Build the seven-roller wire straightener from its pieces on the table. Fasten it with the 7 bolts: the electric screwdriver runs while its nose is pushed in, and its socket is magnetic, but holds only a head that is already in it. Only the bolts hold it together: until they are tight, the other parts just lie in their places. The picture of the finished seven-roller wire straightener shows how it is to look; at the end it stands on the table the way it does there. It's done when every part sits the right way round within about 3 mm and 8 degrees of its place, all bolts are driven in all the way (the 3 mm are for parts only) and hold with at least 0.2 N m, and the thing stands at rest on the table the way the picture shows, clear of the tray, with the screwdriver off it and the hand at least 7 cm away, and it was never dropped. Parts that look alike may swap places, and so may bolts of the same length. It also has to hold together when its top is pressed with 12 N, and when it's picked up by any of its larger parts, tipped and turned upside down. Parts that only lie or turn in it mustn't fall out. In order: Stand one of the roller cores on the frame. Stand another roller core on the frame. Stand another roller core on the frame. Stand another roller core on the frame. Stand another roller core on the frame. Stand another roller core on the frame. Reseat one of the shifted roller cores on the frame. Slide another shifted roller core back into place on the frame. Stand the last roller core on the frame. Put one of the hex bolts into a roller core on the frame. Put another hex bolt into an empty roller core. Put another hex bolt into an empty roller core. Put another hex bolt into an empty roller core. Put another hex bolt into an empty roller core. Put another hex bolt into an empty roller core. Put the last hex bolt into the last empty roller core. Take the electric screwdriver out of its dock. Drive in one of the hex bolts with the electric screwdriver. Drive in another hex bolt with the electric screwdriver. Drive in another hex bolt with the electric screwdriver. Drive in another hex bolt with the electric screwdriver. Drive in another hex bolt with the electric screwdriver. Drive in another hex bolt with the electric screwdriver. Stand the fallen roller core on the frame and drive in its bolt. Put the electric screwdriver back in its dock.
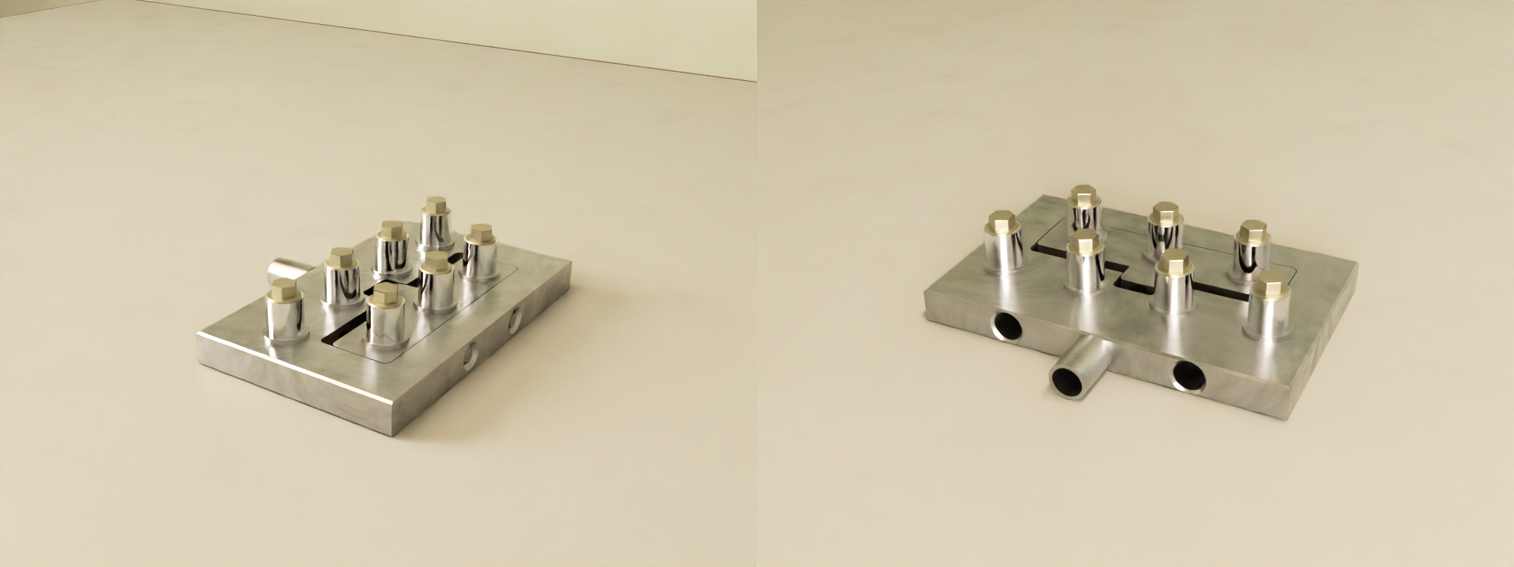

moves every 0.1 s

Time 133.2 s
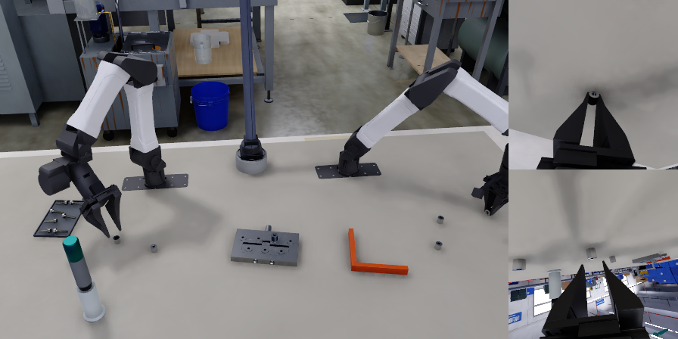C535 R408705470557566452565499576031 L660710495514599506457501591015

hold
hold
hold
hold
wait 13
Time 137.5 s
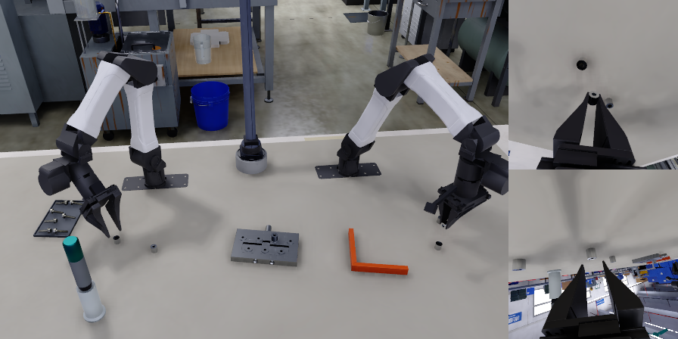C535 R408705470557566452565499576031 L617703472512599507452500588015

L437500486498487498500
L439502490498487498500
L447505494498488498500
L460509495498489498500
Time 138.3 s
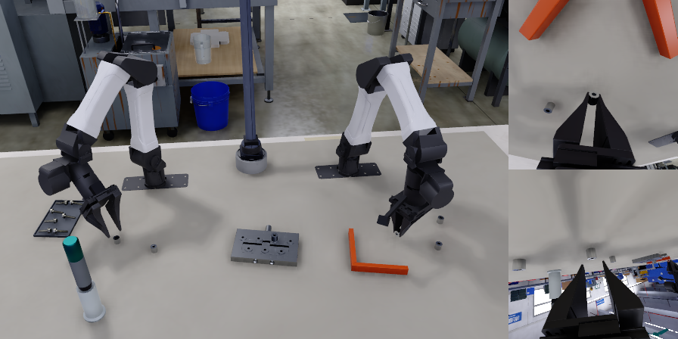C535 R408705470557566452565499576031 L589707470512599509442500581015

hold
L502502496
L502501497
hold
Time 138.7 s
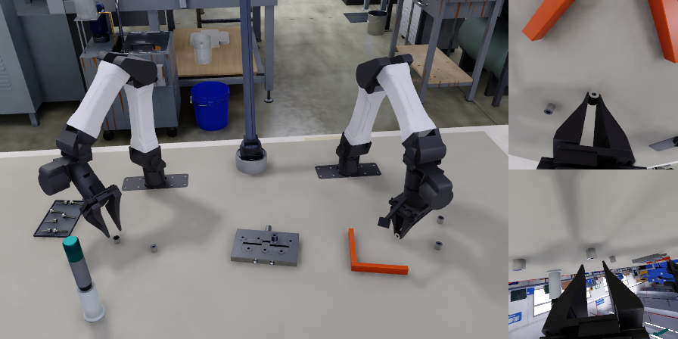C535 R408705470557566452565499576031 L590708469512599507441501580015

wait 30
L502501499
L502502499
L503504499
L503506498
L503508498500499499500
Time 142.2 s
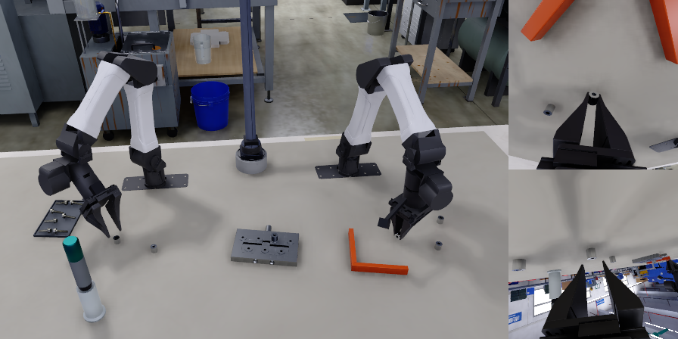C535 R408705470557566452565499576031 L590709469512599507440501580015

L503509498
L503509498
L503507499
L503505498
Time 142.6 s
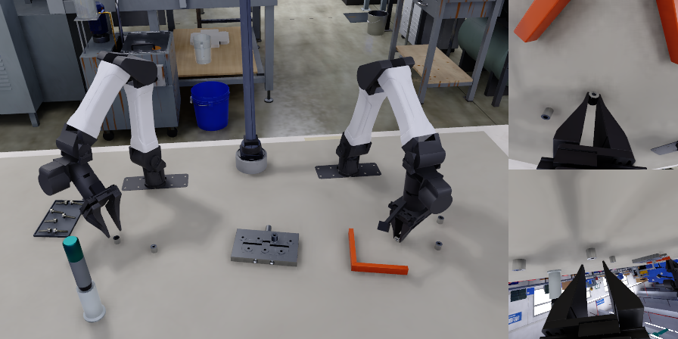C535 R408705470557566452565499576031 L590711469512599508440501580015

hold
L503502498
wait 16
L503502498499499499514
L503502498499499499503
hold
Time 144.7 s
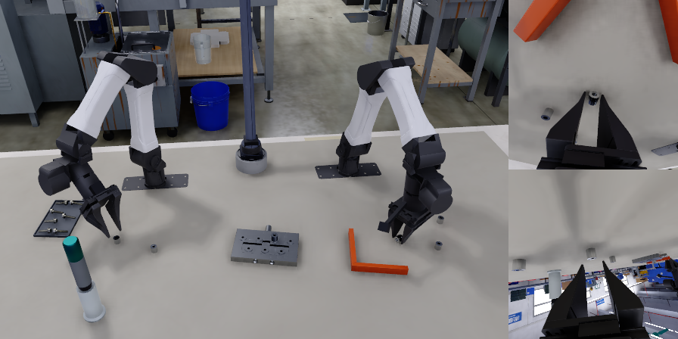C535 R408705470557566452565499576031 L590711469512599507440501580018

hold
hold
hold
L502501499500500499513
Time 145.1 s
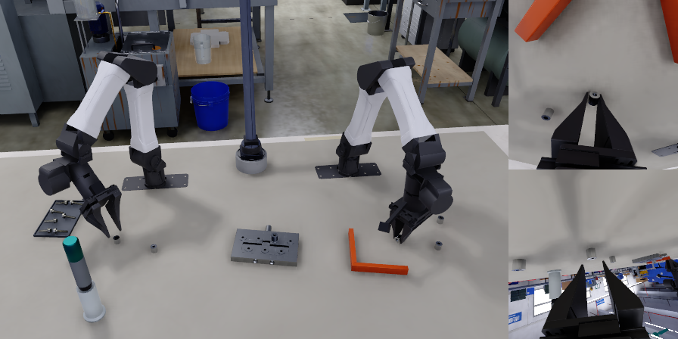C535 R408705470557566452565499576031 L590711469512599507440502580018

hold
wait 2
L501500499
L501498499
L501495499
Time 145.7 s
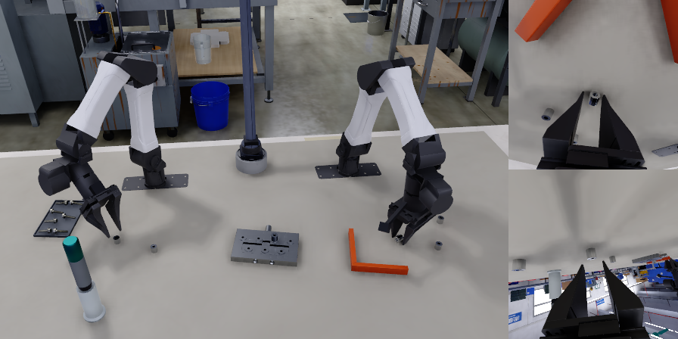C535 R408705470557566452565499576031 L590711468512599507440502580031

L502489500
L501484501500500500500
L501481502501502501500
L500482503501506502500
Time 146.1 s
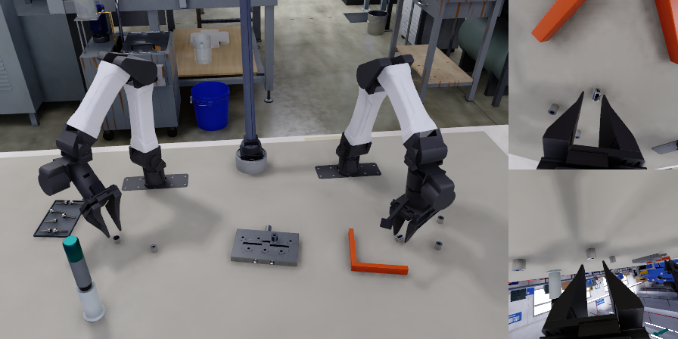C535 R408705470557566452565499576031 L591707467513599506440503580031

L499486504501512504500
L498491505501519507500
L497494505501524509500
L496496504500528510500
